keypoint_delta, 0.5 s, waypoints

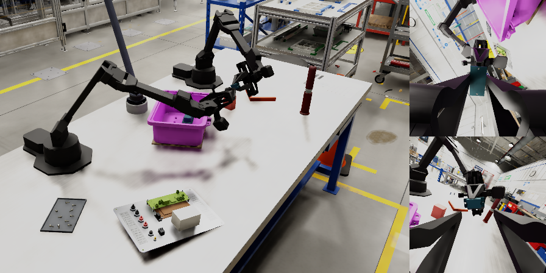R 117 638 1399, 57 0 82, 71 -50 -49, 47. L 147 637 1460, -57 0 -82, 41 87 -28, 20. Camera 852, 2 52 86, 100 -3 0

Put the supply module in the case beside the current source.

R519501544504493499502493497 L501500499495490503504507497
